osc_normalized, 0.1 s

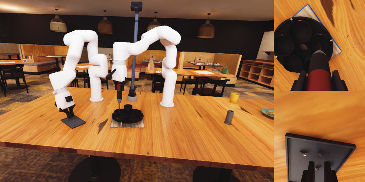R 450 -366 44, 11 33 -94, -94 35 1, 14. L 374 -50 230, 0 0 -100, -50 -86 0, 37. Camera 1243 126 488, -95 -6 -30, -8 100 4

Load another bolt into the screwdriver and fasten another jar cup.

[0.000, 0.000, 0.000, 0.000, 0.000, 0.000, 0.69, -0.003, -0.002, -0.005, 0.000, 0.000, 0.000, 1.00]
